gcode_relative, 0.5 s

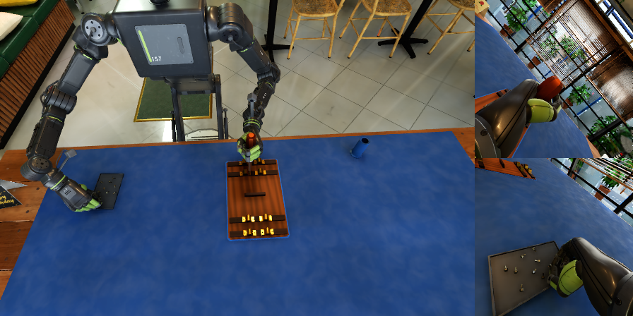R 499 -301 0, -16 19 -97, 76 65 0, 0, tips 18 39 106, 19 52 108, 6 43 71, -10 41 62, -21 40 57. L 462 222 202, 68 -73 4, -72 -68 -11, 0, tips 35 -64 102, 20 -37 68, 5 -36 68, -9 -32 64, -22 -30 62. Base. Camera 860 225 824, -53 0 -85, 4 100 -2

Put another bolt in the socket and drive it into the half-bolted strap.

T1 G91 G1 X-0.6 Y0.5 Z9.7
T1 M100 (thumb) 0.0 4.0 -1.1
T1 M100 (index) 1.0 -3.1 -1.2
T1 M100 (middle) 0.1 0.1 -3.4
T1 M100 (ring) 0.0 -0.1 -2.8
T1 M100 (little) 0.6 1.0 -2.9
